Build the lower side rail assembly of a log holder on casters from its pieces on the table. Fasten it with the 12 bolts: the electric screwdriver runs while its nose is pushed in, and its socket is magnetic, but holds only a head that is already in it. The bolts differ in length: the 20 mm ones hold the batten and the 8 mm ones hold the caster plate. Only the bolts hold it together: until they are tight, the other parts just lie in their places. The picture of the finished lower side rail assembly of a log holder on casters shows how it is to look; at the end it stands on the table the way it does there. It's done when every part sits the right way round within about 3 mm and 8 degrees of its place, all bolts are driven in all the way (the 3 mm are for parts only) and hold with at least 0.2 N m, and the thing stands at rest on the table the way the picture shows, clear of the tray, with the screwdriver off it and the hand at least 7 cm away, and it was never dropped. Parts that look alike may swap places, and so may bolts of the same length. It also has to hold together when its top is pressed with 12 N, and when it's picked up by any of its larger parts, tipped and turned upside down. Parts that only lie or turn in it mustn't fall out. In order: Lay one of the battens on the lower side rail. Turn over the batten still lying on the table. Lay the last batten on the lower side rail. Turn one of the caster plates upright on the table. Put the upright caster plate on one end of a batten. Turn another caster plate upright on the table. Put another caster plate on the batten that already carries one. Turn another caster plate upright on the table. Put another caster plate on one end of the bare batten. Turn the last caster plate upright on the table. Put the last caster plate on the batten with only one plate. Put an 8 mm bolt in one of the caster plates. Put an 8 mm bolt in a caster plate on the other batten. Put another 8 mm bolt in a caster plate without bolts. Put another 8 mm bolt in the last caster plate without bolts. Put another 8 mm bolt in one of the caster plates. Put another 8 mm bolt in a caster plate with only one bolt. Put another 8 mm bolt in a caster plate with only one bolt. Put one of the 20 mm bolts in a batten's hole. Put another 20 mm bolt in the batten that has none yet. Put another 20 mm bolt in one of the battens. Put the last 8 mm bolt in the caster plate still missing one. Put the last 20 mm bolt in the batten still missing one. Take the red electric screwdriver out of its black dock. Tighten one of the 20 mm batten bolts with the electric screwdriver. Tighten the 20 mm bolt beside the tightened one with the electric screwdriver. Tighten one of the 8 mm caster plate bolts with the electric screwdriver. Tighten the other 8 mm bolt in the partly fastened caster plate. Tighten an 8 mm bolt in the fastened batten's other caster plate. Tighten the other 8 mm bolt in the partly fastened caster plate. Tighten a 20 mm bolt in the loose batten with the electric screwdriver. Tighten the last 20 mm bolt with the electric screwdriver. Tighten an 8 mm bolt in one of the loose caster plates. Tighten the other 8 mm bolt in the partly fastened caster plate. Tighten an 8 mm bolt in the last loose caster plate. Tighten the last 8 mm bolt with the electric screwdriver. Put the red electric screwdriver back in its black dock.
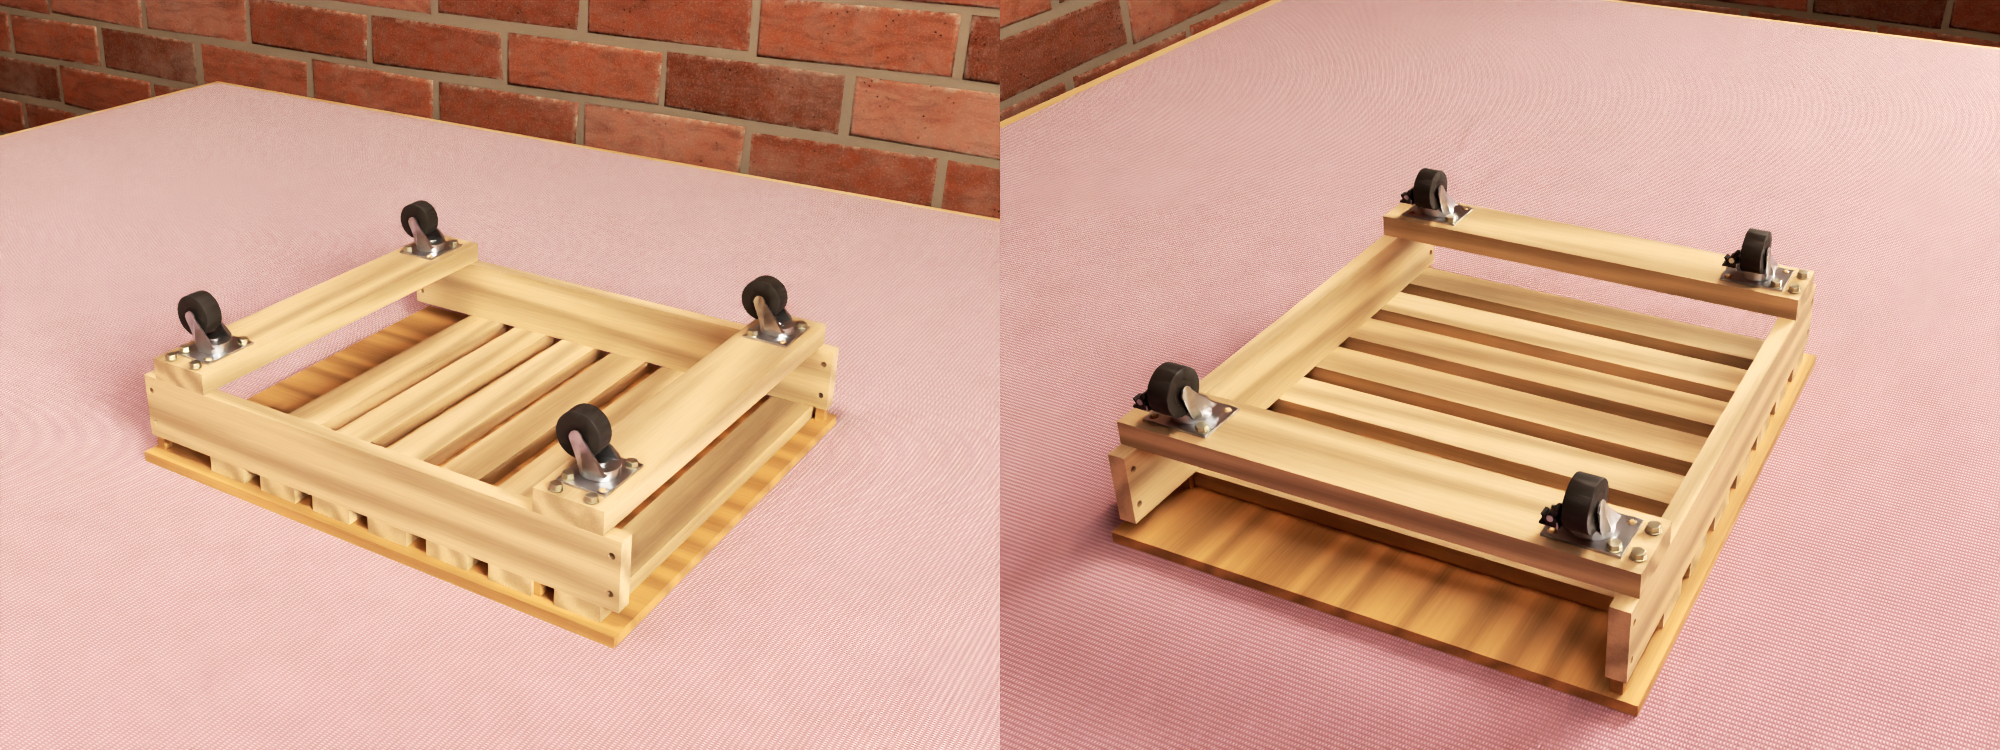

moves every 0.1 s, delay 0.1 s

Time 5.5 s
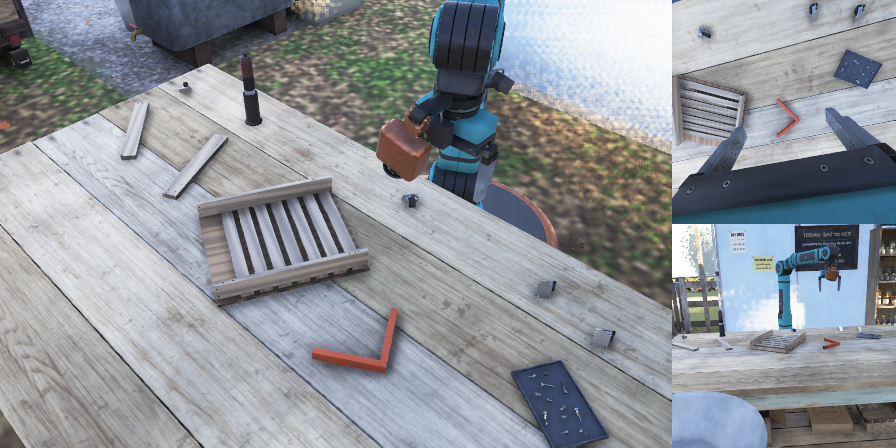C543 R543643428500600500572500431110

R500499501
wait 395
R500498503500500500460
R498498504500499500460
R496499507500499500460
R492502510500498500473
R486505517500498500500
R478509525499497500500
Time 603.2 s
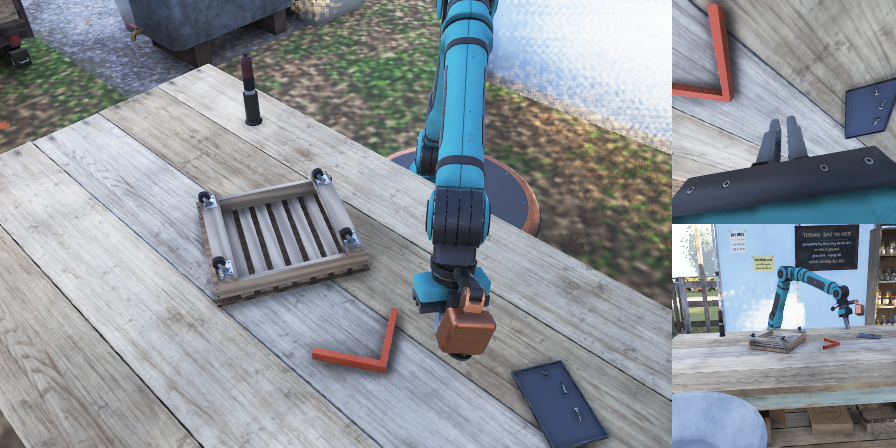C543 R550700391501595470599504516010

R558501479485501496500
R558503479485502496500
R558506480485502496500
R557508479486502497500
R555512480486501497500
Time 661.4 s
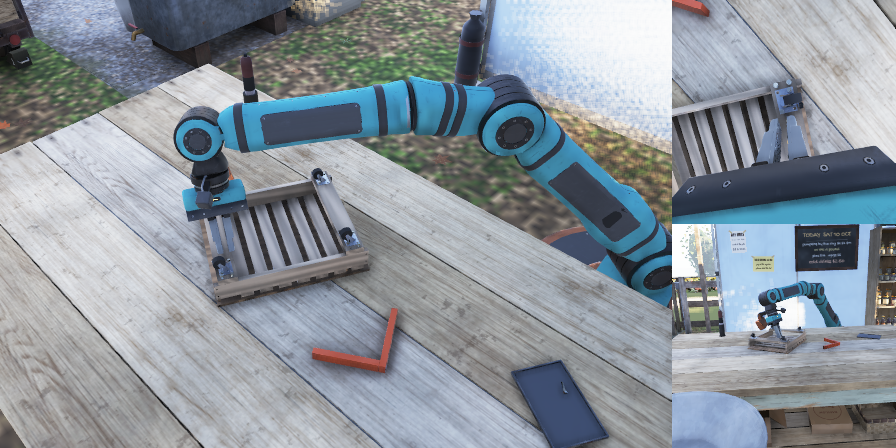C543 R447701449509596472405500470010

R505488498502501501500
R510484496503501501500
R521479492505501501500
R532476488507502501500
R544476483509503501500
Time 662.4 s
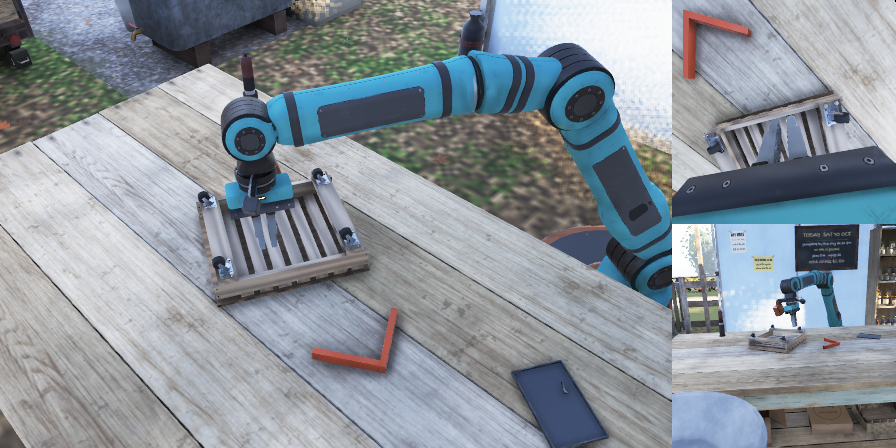C543 R474687437505600492403503476010

R558495477510503501500
R558496477510503501500
R558498477511503501500
R557498476511502501500
R557499476510502501500
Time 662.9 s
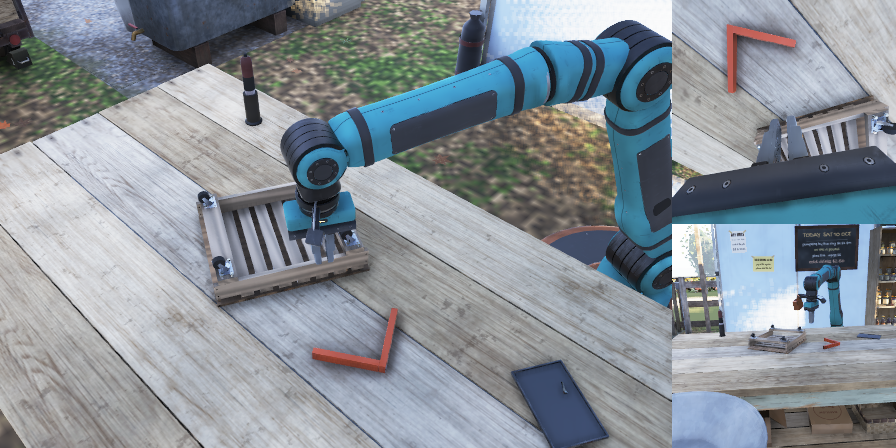C543 R500686426503600508402504482010

R557499476510503501500
R558499476510503502500
R558499476511503501500
R557499477510503501500
R557498477510503501500
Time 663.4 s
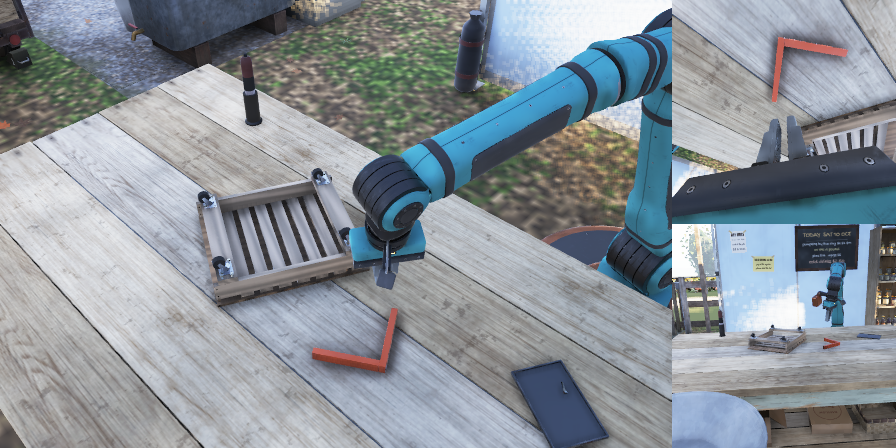C543 R526686415501597525401505487010

R557498477510503501500
R558498476510503501500
R557500476510503501500
R557500476510503501500
R557503477511503500500
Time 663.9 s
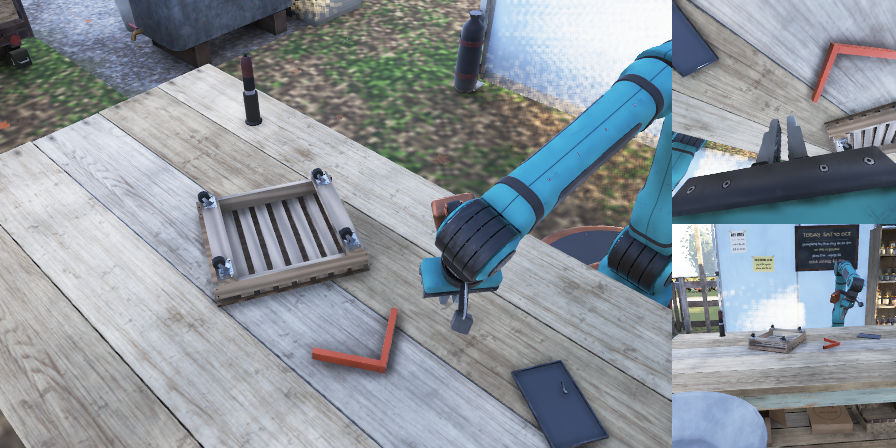C543 R552686403500592540400504492010

R557508477510503500500
R555514478510503500500
R553519478510504501500
R550526479510504501500
R547533480510503501500
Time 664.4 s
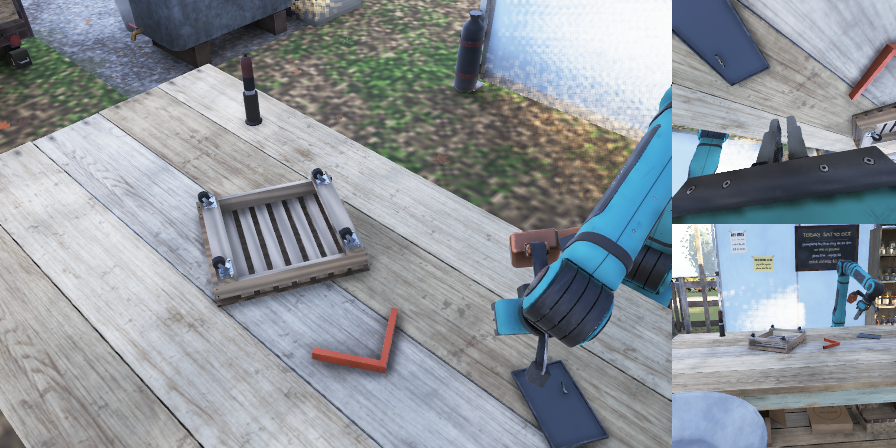C543 R577692393501584555400502498010

R541537483510503500500
R535538486510503500500
R526533490509503500500
R519526493508503500500
R513519496506502500500
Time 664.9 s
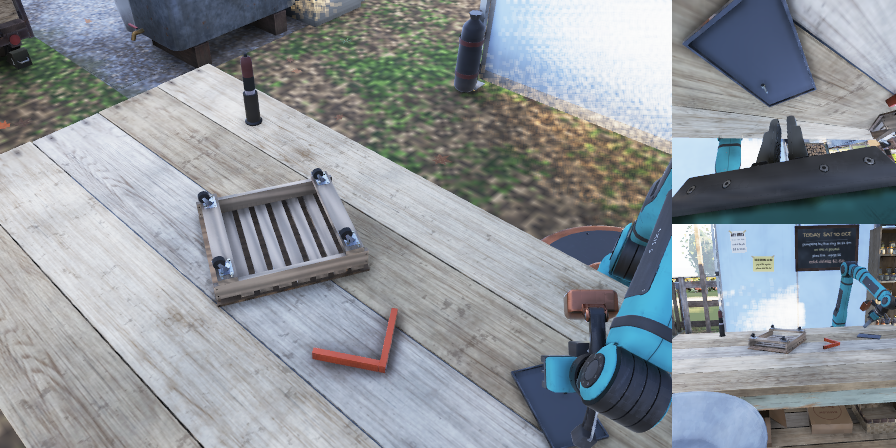C543 R593708386502574568400501502010

R509515497504502500500
R505512499
R503509500
R501506500
R501504500
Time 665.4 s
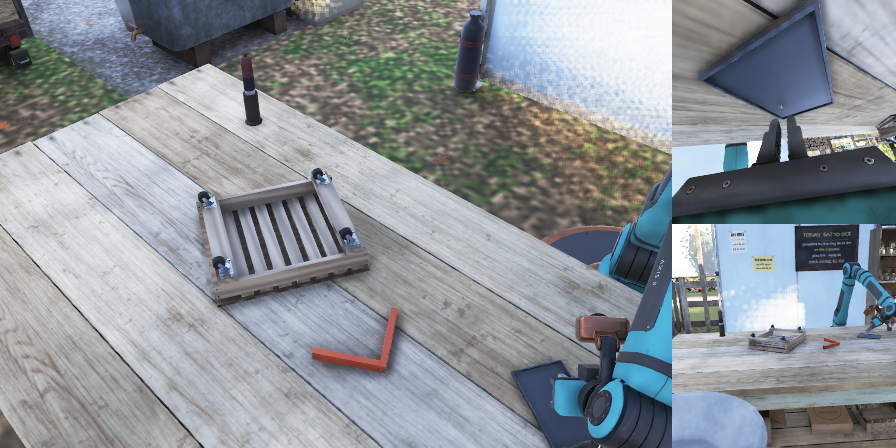C543 R596715384503570571400500505010

hold
hold
hold
hold
hold
hold
hold
R500499501
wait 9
R500501501
R500503501
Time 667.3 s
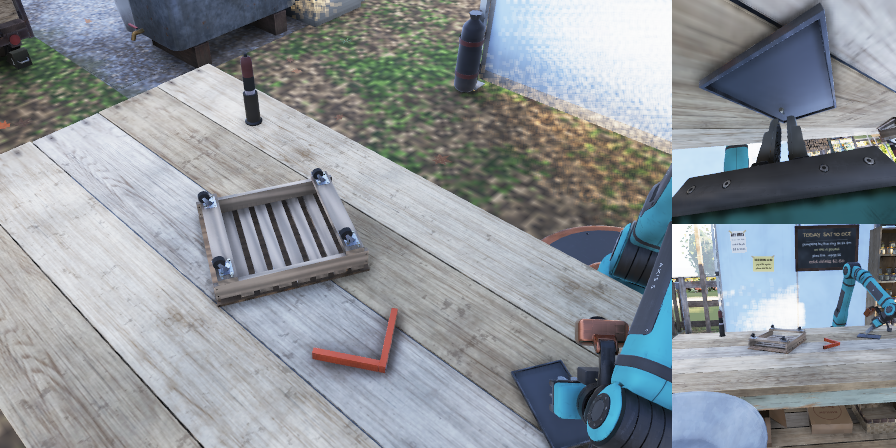C543 R596716384503570571400500505010

R500505501
R500505501
R500504501
R500502501
R500501501
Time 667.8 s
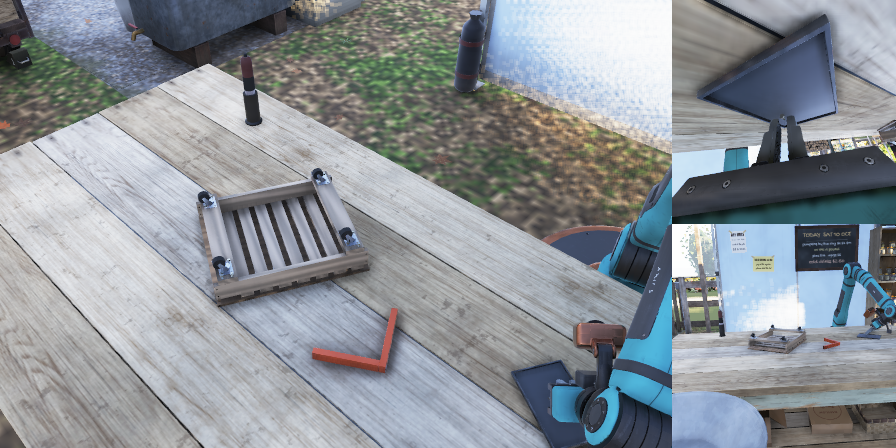C543 R596718384504570571400500505010

R500501501
hold
R500500501
hold
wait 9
R500499501500500500497
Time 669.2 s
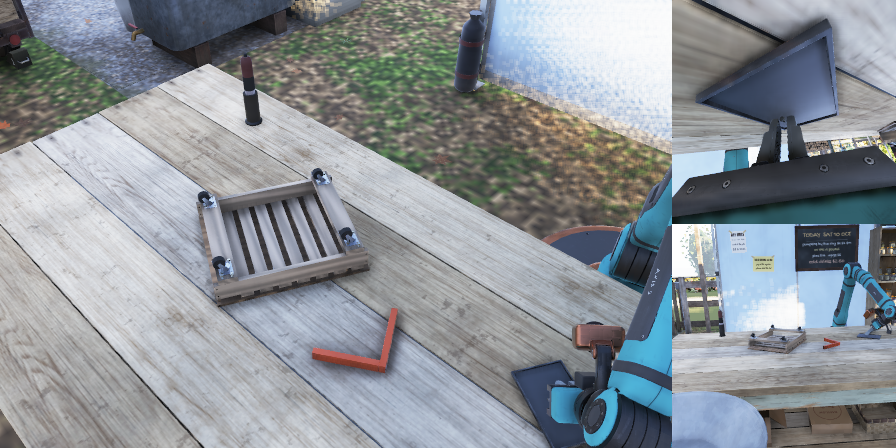C543 R596719384503570571400500505010

hold
hold
hold
R500499501500500500497
hold
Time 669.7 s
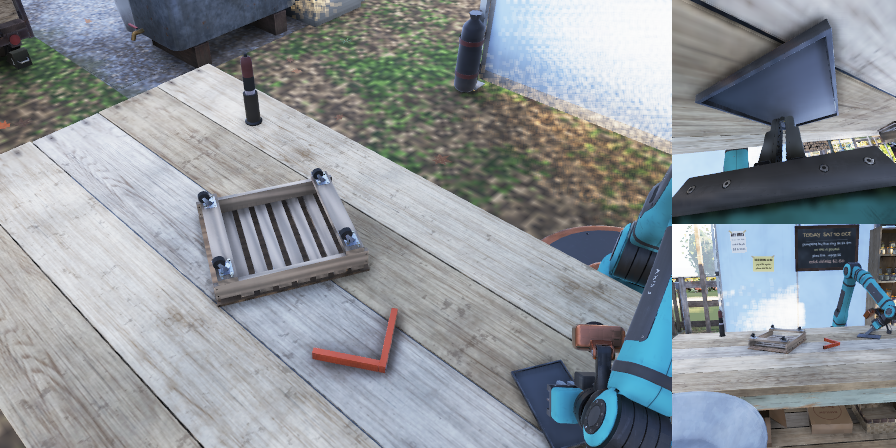C543 R596719384504570571400500505006

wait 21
R501498501
R501496501
R500493501499499499500
R496488503499496497500
R492484507499492494500
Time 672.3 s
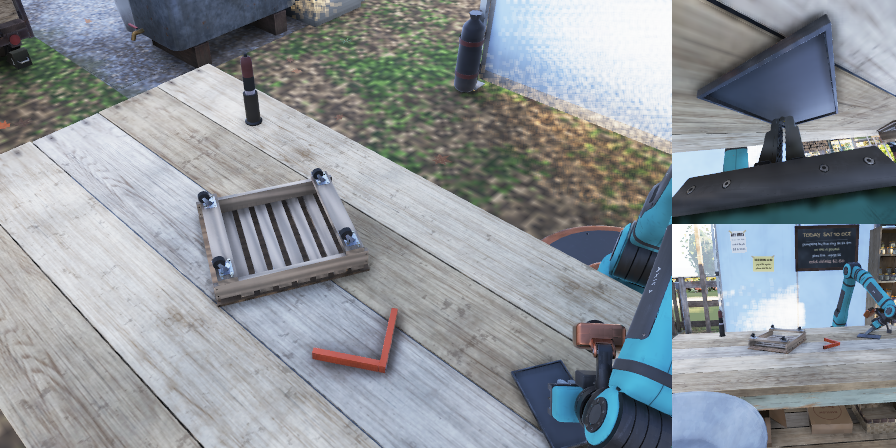C543 R596717384503571571400502503006

R485479512499487489500
R479477516499482484500
R474477520499478480500
R472479522498475479500
R470483523498473478500
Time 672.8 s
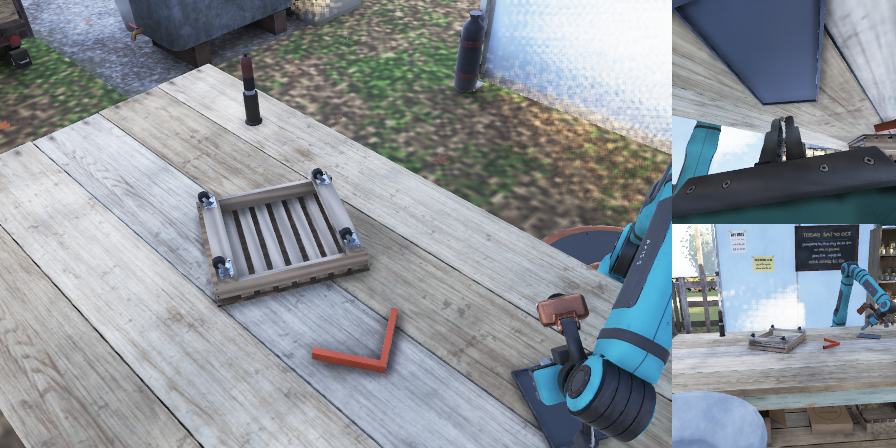C543 R586708392502572570407527475006

R469487524499473478500
R468490524500473478500
R468492524500473478500
R467494524499472478500
R467495524499472478500
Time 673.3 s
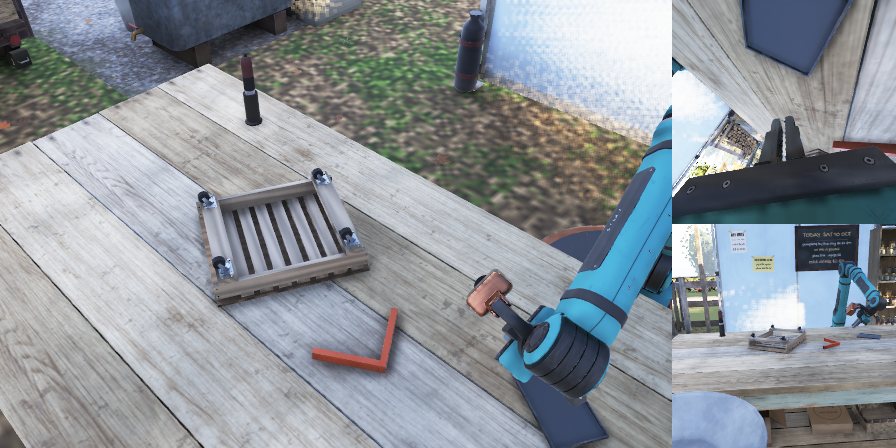C543 R572703402498573568441554440006

R467496524500472479500
R466496525501472479500
R467495525501472479500
R467495525501472479500
R467495524501472479500
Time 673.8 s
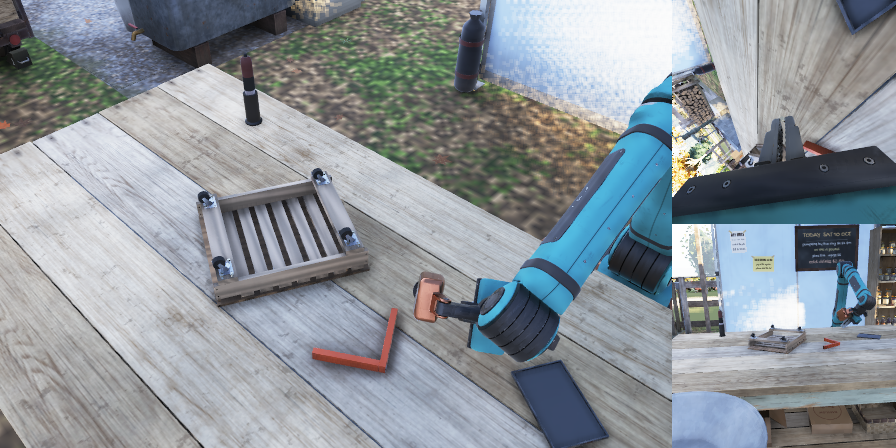C543 R556702414495575566493566425006

R467496524501472479500
R467496524501472479500
R468496525502472479500
R467495524502471480500
R467495524502471480500
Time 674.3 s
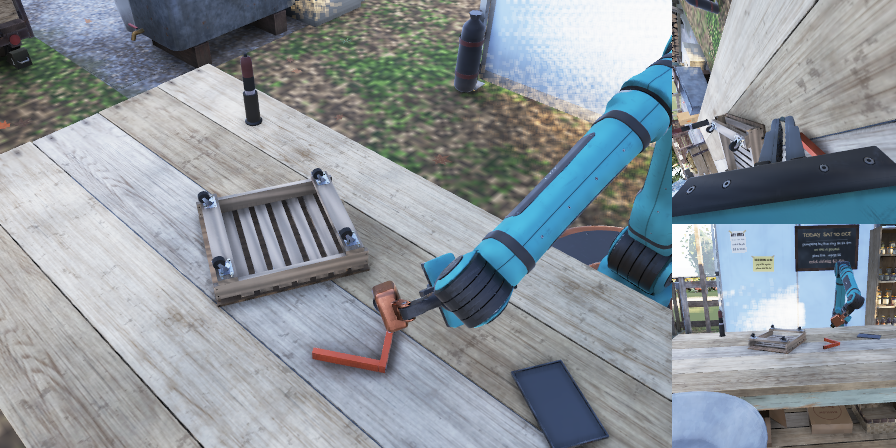C543 R541700425491576565548560436006

R467495524502472480500
R467494524503472480500
R467494524503471480500
R468493525503471480500
R468493525504471480500
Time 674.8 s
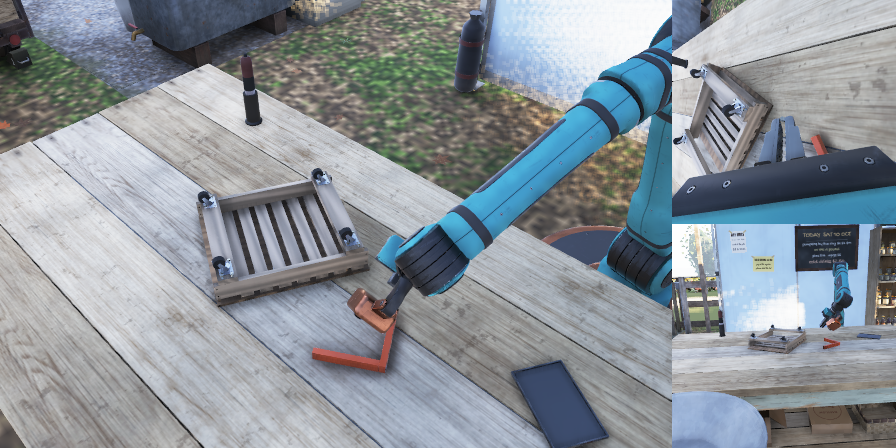C543 R525698436488577562587539469006

R469492524504472480500
R469491524504471481500
R471490522504472481500
R475493521505474483500
R480498517504477485500
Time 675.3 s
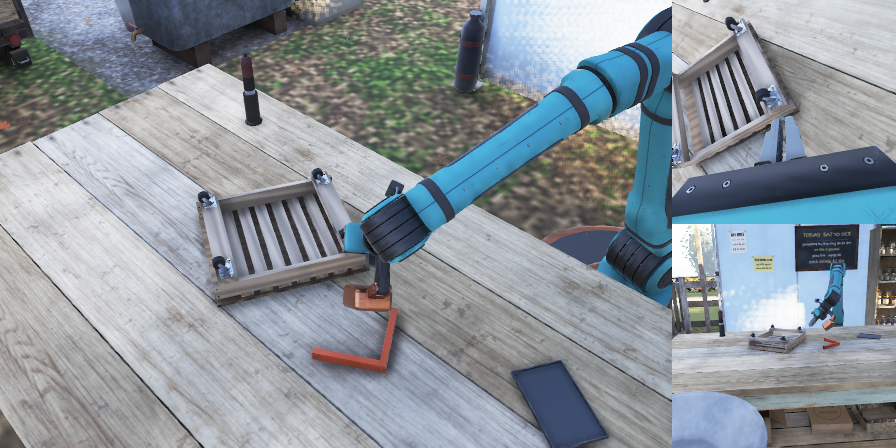C543 R511695446485578561599509513006

R488504513503483489500
R494507508502489493500
R498508504501494497500
R500506503
R501504502
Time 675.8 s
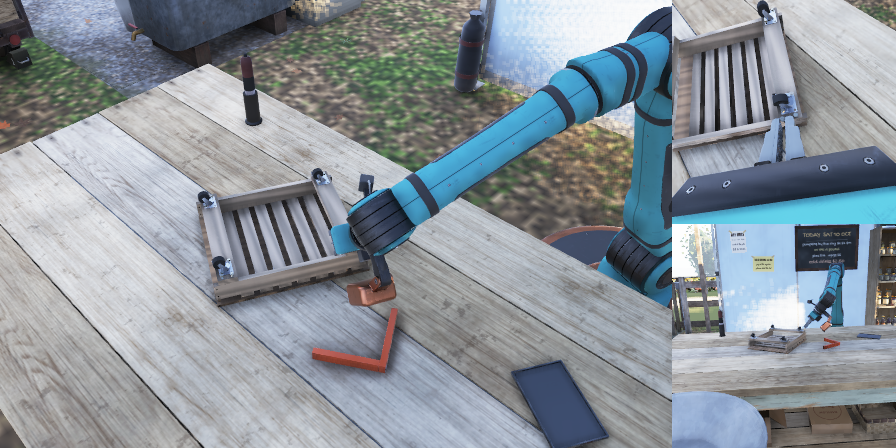C543 R508699450483578560595498531006

R501502501
R501501500
hold
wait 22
R500500502
R500501504
